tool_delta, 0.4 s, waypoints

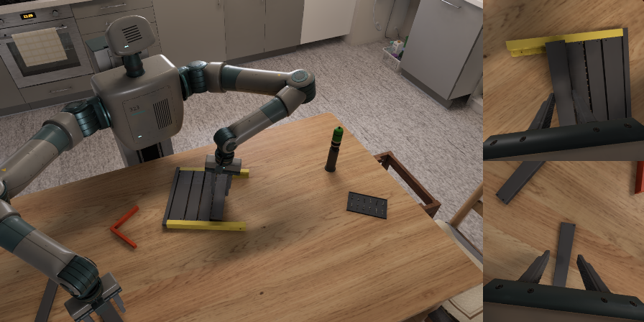R -401 1040 403, 0 100 1, 74 0 67, 69. L -103 1067 897, -14 99 -4, -99 -14 6, 43. Base. Camera 1114, -1 71 71, 100 2 0

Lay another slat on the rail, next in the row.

R500500500 L499500506500495499490 B500500500
